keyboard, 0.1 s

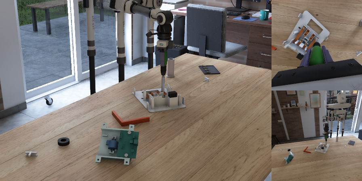R 139 603 1869, 0 100 0, 30 0 95, 34. Base. Camera 779, 0 37 93, 100 0 0

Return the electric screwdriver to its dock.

> x10
